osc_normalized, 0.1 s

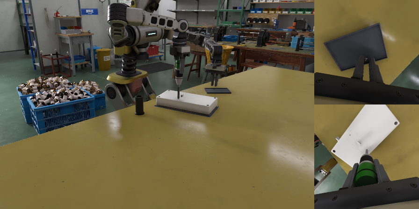R 407 -198 203, 1 1 -100, 87 -50 1, 36. L 449 198 40, 0 0 -100, -100 -2 0, 13. Base. Camera 976 -1280 490, -51 78 -36, 84 54 0

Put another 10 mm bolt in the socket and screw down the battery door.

[0.000, 0.000, -0.013, 0.000, 0.000, 0.000, 0.52, 0.000, 0.000, 0.000, 0.000, 0.000, 0.000, 0.76, 0.000, 0.000, 0.000]
